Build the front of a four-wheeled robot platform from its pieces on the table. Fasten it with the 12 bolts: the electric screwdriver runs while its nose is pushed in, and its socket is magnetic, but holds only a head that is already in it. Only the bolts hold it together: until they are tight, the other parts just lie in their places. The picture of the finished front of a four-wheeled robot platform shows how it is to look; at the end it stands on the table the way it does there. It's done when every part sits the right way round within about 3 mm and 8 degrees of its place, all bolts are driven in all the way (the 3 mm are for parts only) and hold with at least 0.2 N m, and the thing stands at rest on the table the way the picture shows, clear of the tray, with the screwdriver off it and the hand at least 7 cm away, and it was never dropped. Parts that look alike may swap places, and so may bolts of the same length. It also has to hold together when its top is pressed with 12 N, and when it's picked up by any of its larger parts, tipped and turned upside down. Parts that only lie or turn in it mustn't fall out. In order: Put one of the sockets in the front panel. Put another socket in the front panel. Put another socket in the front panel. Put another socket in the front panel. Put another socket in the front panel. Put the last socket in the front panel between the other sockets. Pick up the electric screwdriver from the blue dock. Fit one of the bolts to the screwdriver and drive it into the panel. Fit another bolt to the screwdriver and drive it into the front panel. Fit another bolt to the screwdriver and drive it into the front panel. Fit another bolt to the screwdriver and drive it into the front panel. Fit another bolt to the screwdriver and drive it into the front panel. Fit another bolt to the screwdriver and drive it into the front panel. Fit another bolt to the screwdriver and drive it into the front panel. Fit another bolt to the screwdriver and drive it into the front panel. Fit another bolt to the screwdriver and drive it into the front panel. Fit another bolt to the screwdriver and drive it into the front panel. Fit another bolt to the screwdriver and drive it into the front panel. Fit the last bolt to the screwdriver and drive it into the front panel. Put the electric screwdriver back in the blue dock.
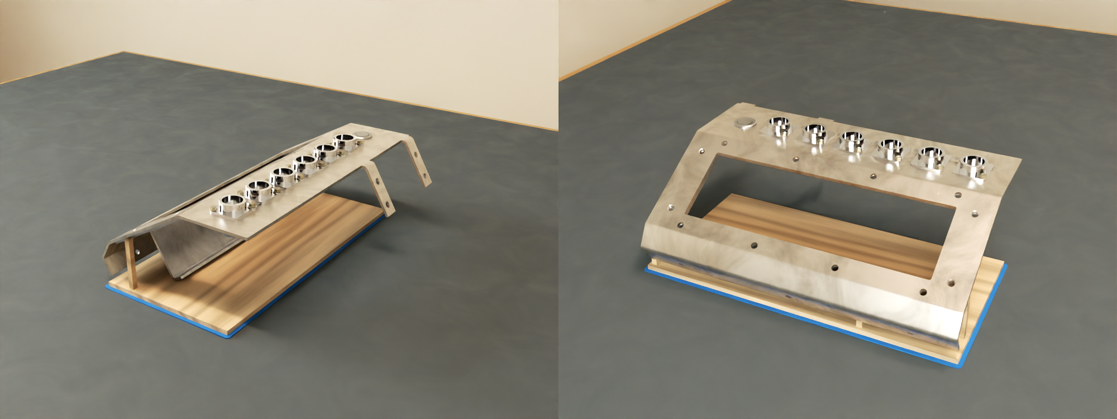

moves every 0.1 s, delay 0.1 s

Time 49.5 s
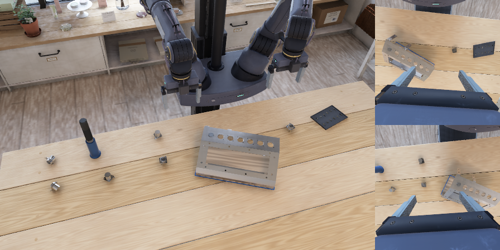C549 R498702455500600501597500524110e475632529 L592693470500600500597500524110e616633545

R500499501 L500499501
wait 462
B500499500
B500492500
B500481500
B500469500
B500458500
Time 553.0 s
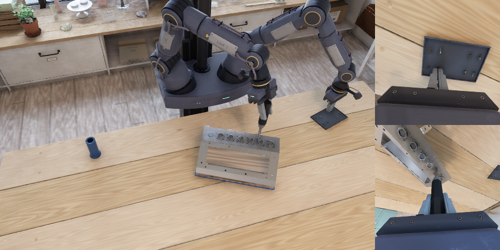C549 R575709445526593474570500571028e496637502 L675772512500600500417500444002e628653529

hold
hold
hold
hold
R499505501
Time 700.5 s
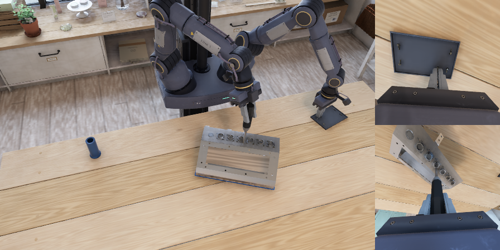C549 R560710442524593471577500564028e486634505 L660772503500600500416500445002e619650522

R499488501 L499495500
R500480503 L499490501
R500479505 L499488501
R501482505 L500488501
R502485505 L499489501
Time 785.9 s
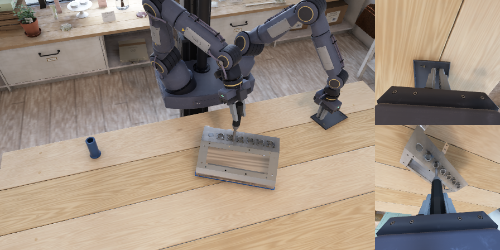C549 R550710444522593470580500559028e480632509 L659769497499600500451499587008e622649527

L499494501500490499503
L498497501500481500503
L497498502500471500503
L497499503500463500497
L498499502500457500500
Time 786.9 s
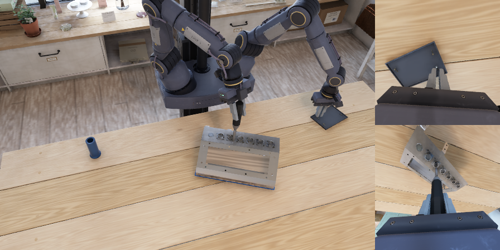C549 R550709444522593470581500559028e480632509 L658767499499600500401499490007e613648520

R501479504 L497499503500474499500
R502480505 L498500502500481499500
R503483506 L498502501500487500500
R503487506 L499502501500492500500
R502491505 L499501501
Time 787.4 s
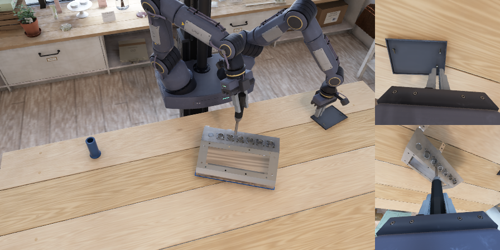C549 R552700446522593470581500559028e479632511 L657768500500600500412500453007e610649516

R501494503 L499500501
hold
hold
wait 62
L499500501
L499502501
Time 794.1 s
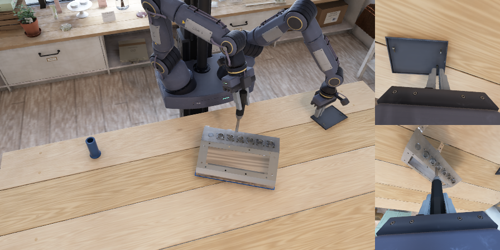C549 R553698447522593470581500559028e479631512 L657768500500600500413500452007e610649516

L500503502500501500500
L500503502
L500503501
L499504501
L499503501
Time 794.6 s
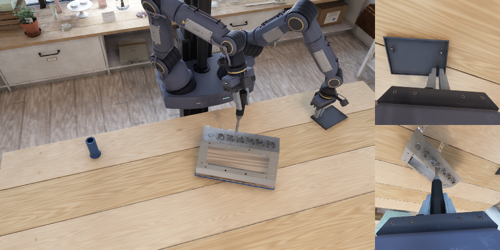C549 R553698447522593470581500559028e479631512 L657770500500600500412500452007e611650515

L499502501
L499502501
hold
L499501501
hold
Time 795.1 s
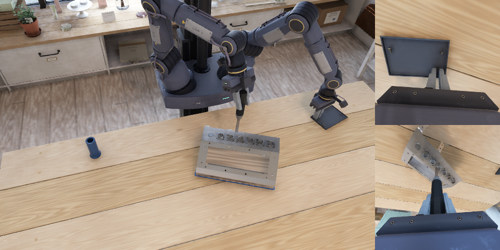C549 R553698447522593470581500559028e479631512 L657772500500600500412500452007e611651515

L499499500500500500493
hold
hold
hold
hold
hold
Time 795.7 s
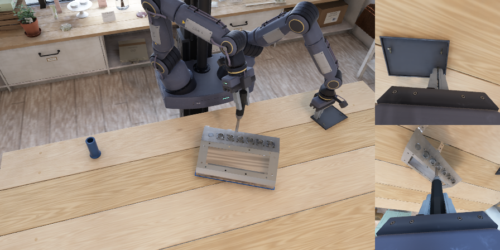C549 R553698447522593470581500559028e479631512 L657772500500600500412500452002e611651515

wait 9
L500497501
L500494501
L499491501
L499489501
L499488501
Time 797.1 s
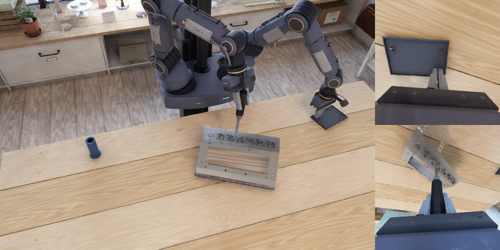C549 R553698447522593470581500559028e479631512 L657770500500600500412500452002e611650515

L499488500
L500491501
L500494501
hold
hold
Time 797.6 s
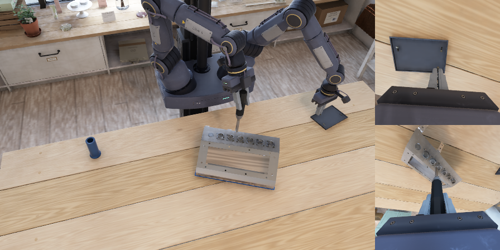C549 R553698447522593470581500559028e479631512 L657765501500600500412500452002e609648517

hold
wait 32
R499498501 L499495500
R500496502 L499487500
R501494503500499500500 L492480497498503502500
R502493506500498500500 L480477492496507505500
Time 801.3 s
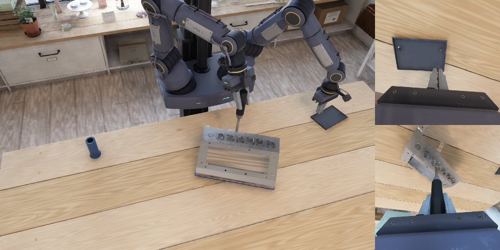C549 R553698447522593470580500559028e479631512 L657762500500600499412499453002e607646518

R503492509500496500500 L467477487494512509500
R504492512500494500500 L457478482491517513500
R506492513500493500500 L450481481487522515500
R506493514500492500500 L446484482483524517500
R506493513500491499500 L446486482479525517500
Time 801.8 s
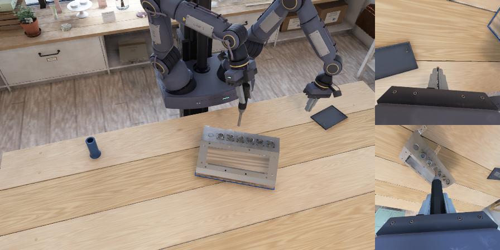C549 R556694452524593473574500567028e478631513 L635751492477596486405474483002e606639531

R505494512500492499500 L446486482476526517500
R504495511500493500500 L446486482473526516500
R504495510500494500500 L446487481469524515500
R503495509500496500500 L446487481467522513500
R502496508499497500500 L446488480466520512500
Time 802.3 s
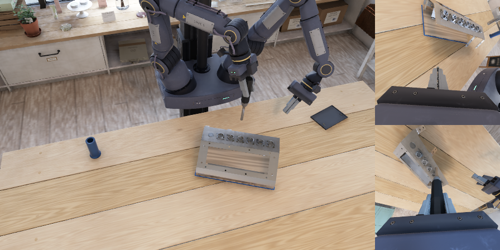C549 R559692458528593476564500576028e477631514 L607744482439572466422455544002e613639539

R502497506499497500500 L447488479466517511500
R501497505 L447487479467514510500
R500498504 L448487480469511509500
R500498503 L451489480472508507500
R500498501500499500500 L455491482476505506500
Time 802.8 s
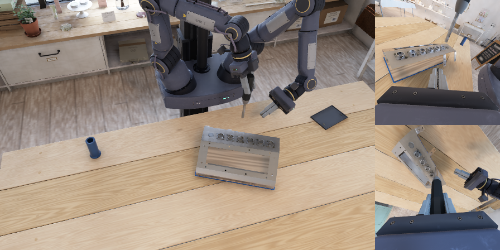C549 R560691460529593477562500578028e476631514 L578738472417534455447482583002e621646532

L461492486481503505500
L468494488488501503500
L474495489493500501500
L480496490
L485497492
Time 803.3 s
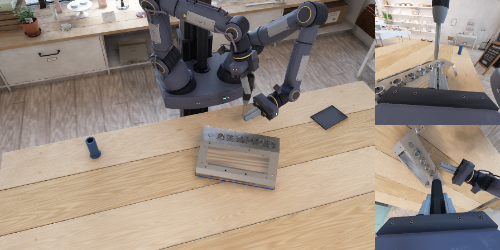C549 R560691460529593477561500579028e477631514 L560735465414516452451500587002e623653522

L491498496
L496499499
hold
hold
hold
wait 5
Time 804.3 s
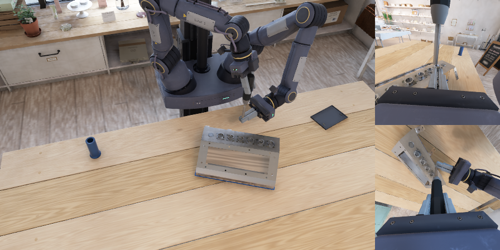C549 R560691460529593477561500579028e477631514 L557734463414516452451500587002e621653521

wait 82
R498500502
R497502504
R496502504
R496502504
R497501502
R499501501
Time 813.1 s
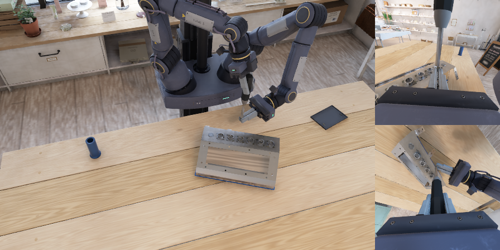C549 R559693461529593477561500579028e475630515 L557734463414516452451500587002e621653521

R499501501
R499501502
hold
R499499502
R498499502
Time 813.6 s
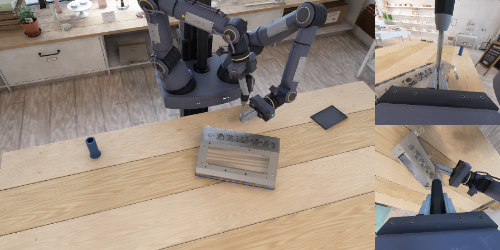C549 R559694461529593477561501579028e475630515 L557734463414517452451500587002e621653521

R498499502
hold
R499500501
hold
R499500501
R499500501
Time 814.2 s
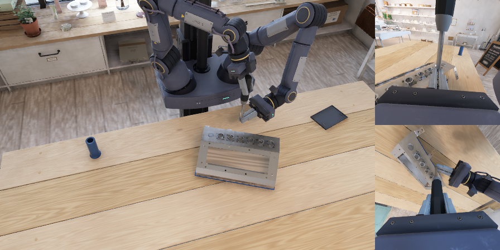C549 R559694461530593477561500579028e475630515 L557734463414517452451500587002e621653521

hold
hold
R499500501
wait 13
R499499501
R499497501
L500498501499498501500
R500497500 L500499501500496501500
L500499501500494500500
L500500501500494500500
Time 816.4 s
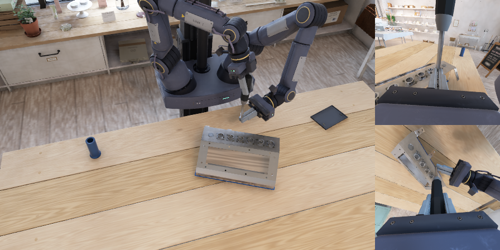C549 R559693461529593477561500579028e475630515 L557734463416516448448500585002e622653521

R499499501 L500500501500496500500
R499500501
R499500502 L499499501
hold
R499500503
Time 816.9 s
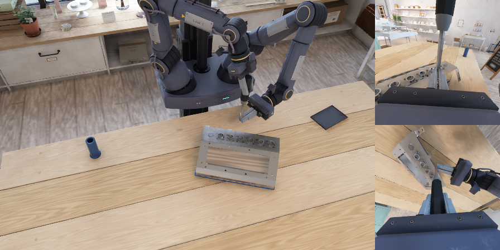C549 R559694461529593477561501579028e475630515 L557734463418516444444500583002e622653522

hold
R499500502
R499500501
R499501500
hold
R500500500
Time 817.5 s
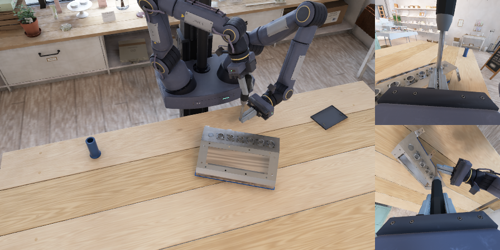C549 R559694462529593477561501579028e475630515 L557734463418516444444500583002e622653522

hold
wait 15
R500499501
hold
R501499501
hold
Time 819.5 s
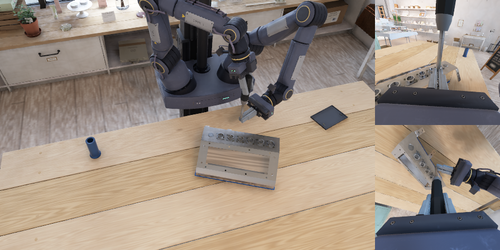C549 R559694461529593477561501579028e475630515 L557734463418516444444500583002e622653522

R501500502
hold
hold
R499499501
R498499501
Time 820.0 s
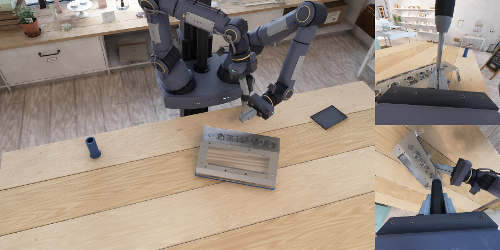C549 R560694462529593477561501579028e476630515 L557734463418516444444500583002e622653522

R498499501
hold
hold
hold
hold
R499499501
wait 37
L499500501500500500515
L499500501500500500507
R499499501
L500499501
hold
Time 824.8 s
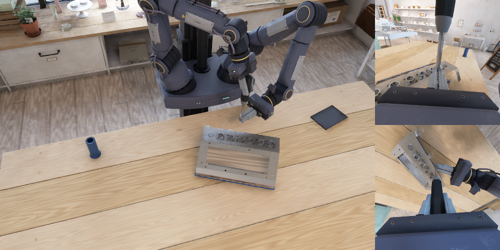C549 R559694461529593477561501579028e475630515 L557734463418516444444500583002e622653521

hold
hold
hold
hold
hold
L503499503
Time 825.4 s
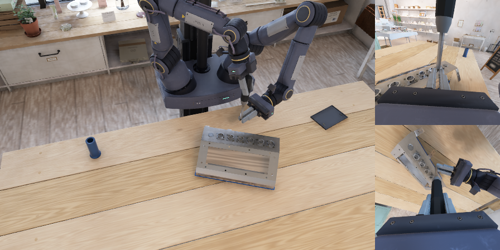C549 R559694461529593477561500579028e475630515 L557734463418516444444500583007e622653522

R499498501 L509500508
R499497500 L519502513501500498500
R499496500 L531504516503500495500
R497497499500501500500 L541506518505500491500
R493499497500503500500 L549509518507500487500
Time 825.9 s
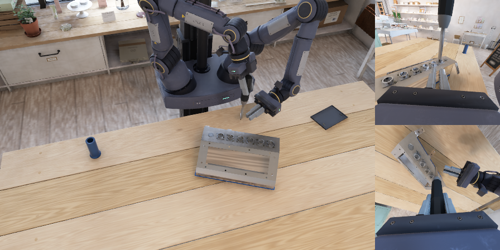C549 R559694461529593477561500579028e475630515 L568735468419522445444500583007e623651527

R490500494500504500500 L551510516509501484500
R488501492500506500500 L555511516511501481500
R487503490500507500500 L554511515512501479500
R485504489500509500500 L555512514513502478500
R484505490500510500500 L555513513514502477500
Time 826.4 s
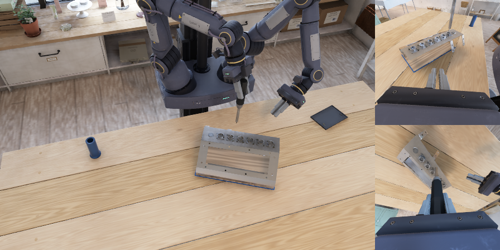C549 R553695457526593474569500572028e474630515 L597741476432556453445504584007e620642540

R485506490500509500500 L556513512515502476500
R486507492500508499500 L557512512515502476500
R489508494500506499500 L557512512515502476500e490499487
R491509497500504500500 L556512513515503477500
R494509498 L556513513514503478500
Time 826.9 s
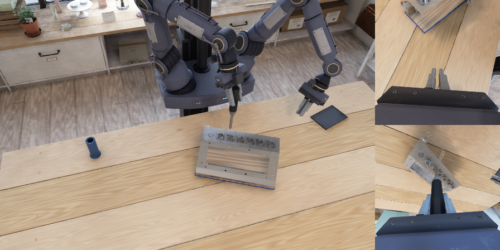C549 R547700452523593471579500561028e472630516 L628748482462589474450504587007e615639540

R497508500500501500500 L557515514513502479500
R499507501 L555517512512502482500
R499506501 L549518510511502485500
R498504501 L540519509509502488500
R498501501 L531521507506501491500
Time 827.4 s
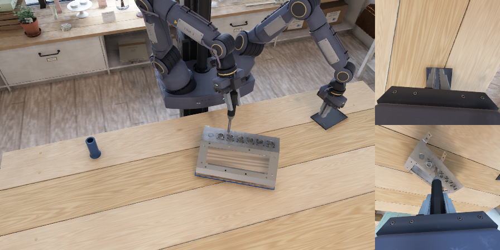C549 R546704452523593470580500560028e472631515 L657757488493600496454500589007e615645527

R499499501 L519522504502501495500
L509521503501501497500
L502516502
L499509501
L499503501
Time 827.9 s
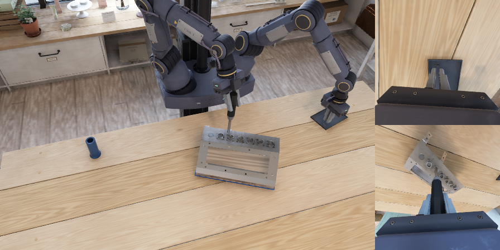C549 R546705452523593470580500560028e472631515 L664767490499600501456499590007e619652519

L499500500
hold
hold
hold
hold
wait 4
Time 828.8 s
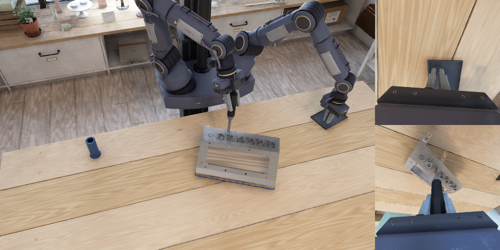C549 R546705452523593470580500560028e472631515 L664768490500600500456499590007e619653519

hold
hold
hold
hold
hold
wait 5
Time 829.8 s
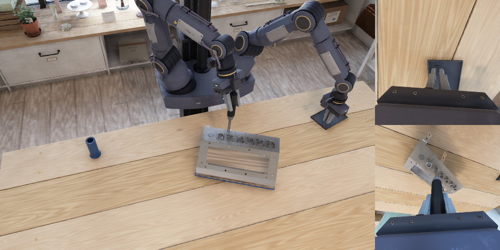C549 R546705452523593470580500560028e472631515 L664768490500600500456499590007e619653519

hold
hold
hold
hold
hold
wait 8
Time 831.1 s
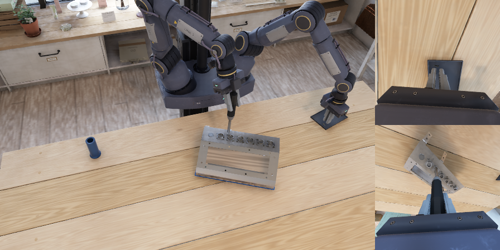C549 R546705452523593470580500560028e472631515 L664768490500600500456499590007e619653519

hold
hold
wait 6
R499499501
R499501501
R498502501
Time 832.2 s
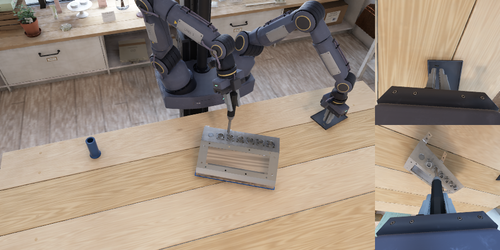C549 R546705452523593470580500560028e472631515 L664768490500600500456499590007e619653519

R498503501
R498502501
R499502501
R499502501
R499502501
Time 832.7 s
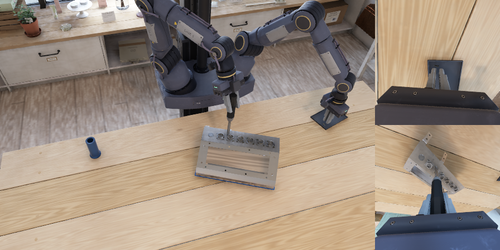C549 R546707452523593470580500560028e473631515 L664768490500600500456499590007e619653519

R499501501
R498501501
hold
R499499501
hold
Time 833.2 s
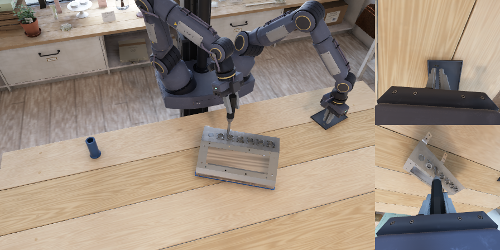C549 R545708452523593470580500560028e473631515 L664768490500600500456500590007e619653519

hold
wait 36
L498500500
R499499500 L496502500
R499500499 L496503499
R499500499 L497503499
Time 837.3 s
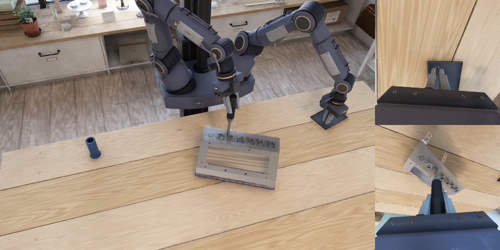C549 R546708451523593471580500560028e473631515 L663769489500600500456500590007e619653519

L497502500
L498503501
L499503501
R499500500 L500502501
R499502501 L499501500
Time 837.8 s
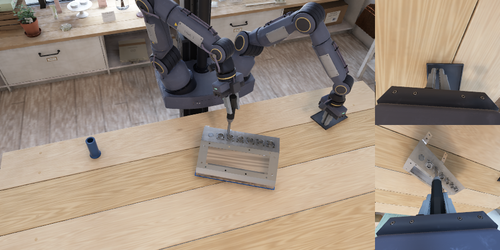C549 R546708451523593471580499560028e473631515 L663771489500600500456499590007e619654518

R499504501 L499501500
R499505501
R499506501 L500500501500500500493
R499506501
R500506501
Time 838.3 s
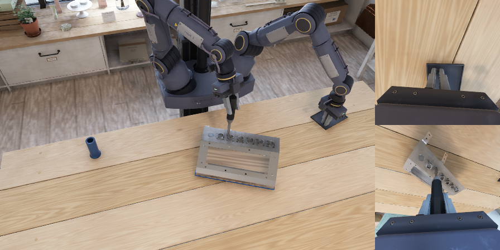C549 R546709451523593470580500560028e473631514 L663771489500600500456500590007e619654517

hold
hold
R499506500 L499502500
hold
hold
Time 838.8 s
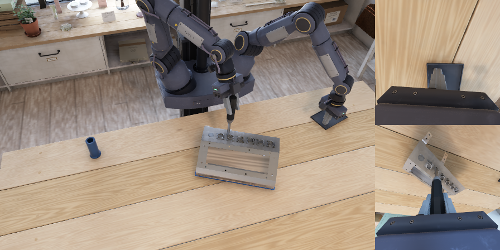C549 R546709451523593470580500560028e473631514 L663771489500600500456500590000e619654517

R499505501
L499501501
L499500501
R499505500 L499499501
L499498502
